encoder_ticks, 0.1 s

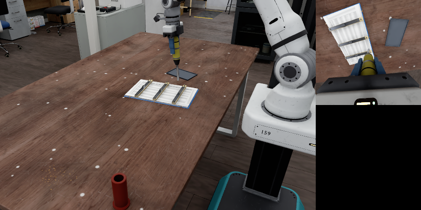R joints 109 32 91 -2 64 -13, -123 -518 195, 1 12 -99, -100 7 0, 34. Torso joints 463. Base. Camera 983 -33 603, -76 -40 -51, -46 89 0
3285,2417,3085,2020,2772,1896,34,463,0,0,2048

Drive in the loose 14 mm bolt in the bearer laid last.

3305,2370,3169,2016,2737,1880,0,463,0,0,2048
